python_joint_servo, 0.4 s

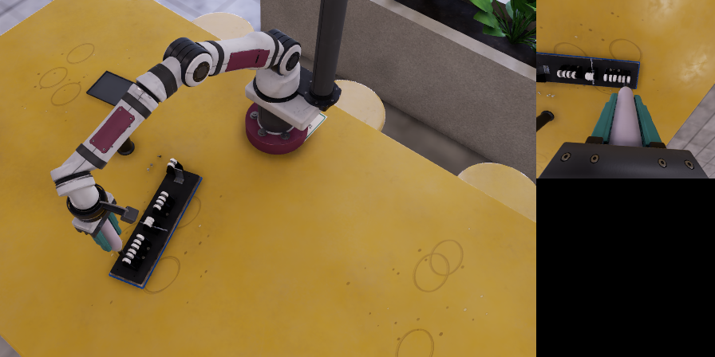R joints 3 52 57 -25 85 45, 528 -31 910, 0 -1 -100, 96 29 -1, 29. Camera 673 495 1875, -41 -32 -85, -62 79 0
arm.servo_j([0.055, 0.900, 0.992, -0.437, 1.481, 0.792])
arm.gripper.move(0.029)

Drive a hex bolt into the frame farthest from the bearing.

arm.servo_j([0.056, 0.905, 1.004, -0.429, 1.460, 0.800])
arm.gripper.move(0.000)
